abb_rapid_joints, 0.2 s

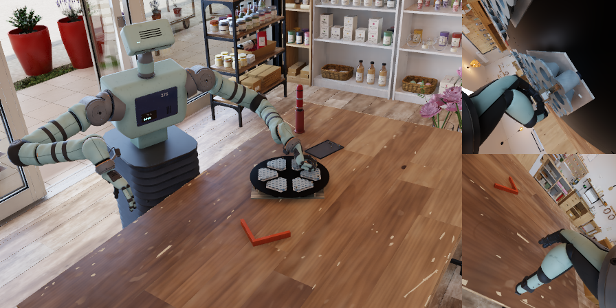R joints 19 81 -3 130 86 -81 62, 454 -319 149, 1 0 -100, 98 17 1, 81, tips 13 -11 103, 18 87 105, 3 89 105. L joints 19 58 -17 101 21 -38 -18, 592 425 43, 67 62 -42, -63 77 13, 0, tips 15 -34 90, 16 -45 91, 6 -37 57. Torso joints 184. Base. Camera 1737 -738 1007, -73 48 -48, 58 81 -7
T_ROB_R: MoveAbsJ [19.1,81.1,-3.1,129.9,85.9,-81.0,61.8], vmax, fine, tool0;
T_ROB_R: g_MoveTo 80.6;
T_ROB_R: Set_thumb [13.0,-10.5,103.0];
T_ROB_R: Set_index [17.6,87.4,104.8];
T_ROB_R: Set_middle [3.1,89.1,105.3];
T_ROB_L: MoveAbsJ [18.6,58.1,-16.8,100.9,20.6,-38.5,-18.4], vmax, fine, tool0;
T_ROB_L: g_MoveTo 0.0;
T_ROB_L: Set_thumb [14.8,-34.3,90.1];
T_ROB_L: Set_index [15.8,-45.0,91.3];
T_ROB_L: Set_middle [5.8,-37.0,56.7];
Set_torso [183.6];
Set_base [0.0,0.0,0.0];

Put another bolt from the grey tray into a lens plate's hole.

T_ROB_R: Set_thumb [13.2,-10.6,103.0];
T_ROB_R: Set_index [17.6,88.8,104.0];
T_ROB_R: Set_middle [3.1,89.3,105.2];
T_ROB_L: MoveAbsJ [18.8,58.3,-16.9,100.7,20.7,-38.3,-18.5], vmax, fine, tool0;
T_ROB_L: Set_thumb [15.2,-36.2,89.1];
T_ROB_L: Set_index [15.8,-42.9,90.3];
T_ROB_L: Set_middle [5.8,-37.1,56.0];
Set_base [0.0,0.1,0.0];
